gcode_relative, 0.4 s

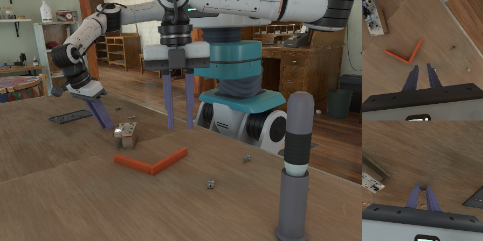R 476 -90 16, -40 -9 -91, 22 -98 0, 23. L 470 327 120, 0 0 -100, -81 58 0, 29. Base. Camera 829 835 323, -55 -78 -30, -81 59 -5

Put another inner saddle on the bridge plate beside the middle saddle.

T1 G91 G1 X1.6 Y1.3 Z21.2 A8.4 B-2.4 C5.4 S0.0
